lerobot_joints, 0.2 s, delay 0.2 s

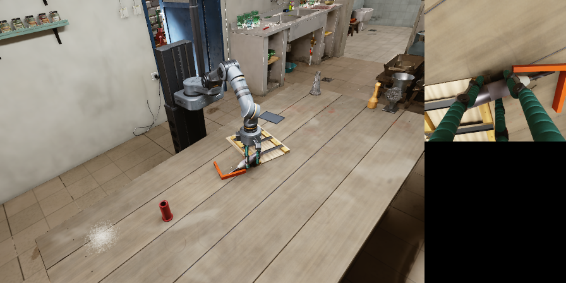R joints -7 27 55 76 -16 58 129, 639 -136 797, -1 0 -100, 26 -96 0, 52. Torso joints 704. Base. Camera 1296 -894 1657, -64 51 -58, 67 73 -10
{"j1.pos": -7.2, "j2.pos": 27.4, "j3.pos": 54.7, "j4.pos": 76.3, "j5.pos": -15.9, "j6.pos": 57.8, "j7.pos": 129.4, "grip.pos": 41, "t1.pos": 703.7, "forward.pos": 0.0, "left.pos": 0.0, "turn_left.pos": 0.0}

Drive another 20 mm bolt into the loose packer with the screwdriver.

{"j1.pos": -7.6, "j2.pos": 27.8, "j3.pos": 53.7, "j4.pos": 77.4, "j5.pos": -15.6, "j6.pos": 57.0, "j7.pos": 128.6, "grip.pos": 10, "t1.pos": 703.7, "forward.pos": 0.0, "left.pos": 0.0, "turn_left.pos": 0.0}
